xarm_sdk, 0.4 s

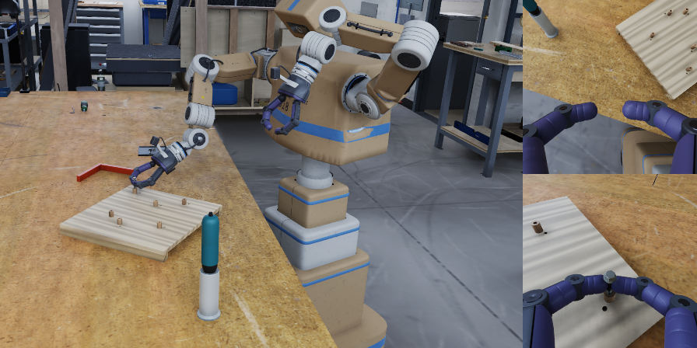R 638 -65 818, 87 0 -49, 0 -100 -1, 2, tips 0 -10 130, 0 9 130. L 428 322 1057, 53 0 -85, 0 -100 0, 23, tips 0 20 130, 0 -19 131. Base. Camera 1189 1385 1440, -53 -77 -35, -83 55 5
right.set_servo_cartesian([637.9, -64.9, 818.0, -179.3, -60.9, -0.9])
right.set_gripper_position(14)
right.move_thumb(0.0, -10.0, 130.1)
right.move_index(0.0, 8.8, 130.3)
left.set_servo_cartesian([427.7, 322.5, 1056.9, 179.8, -32.0, 0.2])
left.set_gripper_position(153)
left.move_thumb(0.0, 20.0, 129.8)
left.move_index(0.0, -19.4, 130.7)
base.move(0.0, 0.0, 0.0)

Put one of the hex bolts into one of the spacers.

right.set_servo_cartesian([639.1, -64.9, 815.5, -179.4, -61.0, -0.8])
right.set_gripper_position(0)
right.move_thumb(0.0, -8.5, 128.9)
right.move_index(0.0, 6.9, 129.6)
left.set_servo_cartesian([427.8, 322.4, 1056.9, 179.8, -32.0, 0.2])
left.set_gripper_position(152)
left.move_thumb(0.0, 19.9, 129.8)
left.move_index(0.0, -19.3, 130.8)
base.move(-0.1, -0.2, 0.0)
